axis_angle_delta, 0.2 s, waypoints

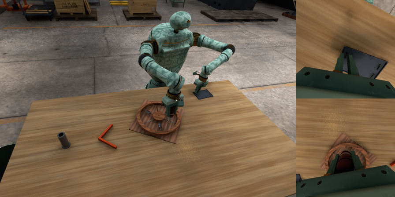R 674 -408 970, 10 0 -99, 0 -100 -1, 35. L 446 67 791, -1 -12 -99, 7 99 -12, 13. Base. Camera 1128 -873 1631, -62 41 -66, 50 86 6

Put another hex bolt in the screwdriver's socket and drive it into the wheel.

right position: 0.5 0.0 -0.7; gripper: 2.5
left position: 0.0 0.0 -1.2; rotation: -0.45 -0.79 0.42 0.5
base: 0.0 0.1 0.0
